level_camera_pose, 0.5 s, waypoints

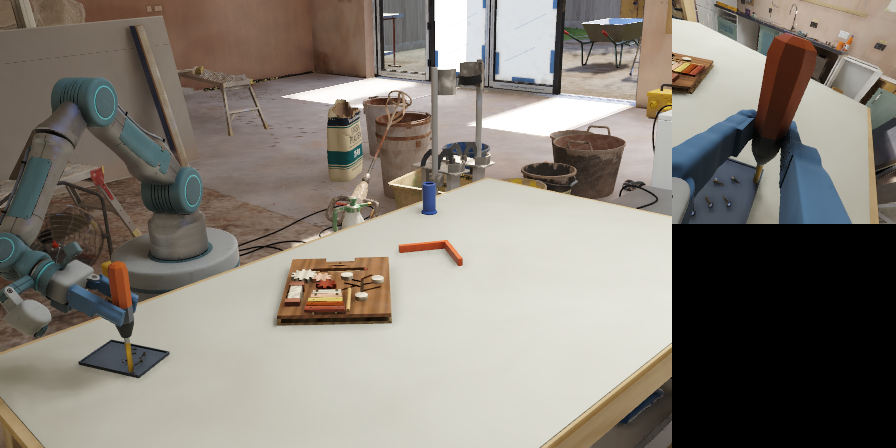R -422 578 1183, 87 37 -32, -34 0 -94, 33. Base. Camera 713, -2 34 94, 100 5 0
R394644546587537468466500406033 B500500500

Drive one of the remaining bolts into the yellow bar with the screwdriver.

R396642548590538476477494403020
